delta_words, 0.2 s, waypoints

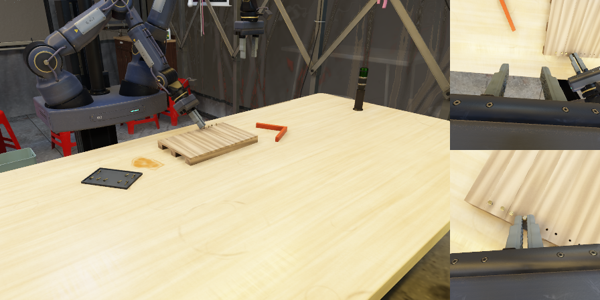R -94 431 1252, 59 78 -22, -33 -1 -94, 6. L 90 176 1332, 0 100 0, -77 0 -63, 48. Base. Camera 477, 0 40 92, 100 0 0

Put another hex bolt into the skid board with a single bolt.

R right 0 open 15 L right 0 B500500500
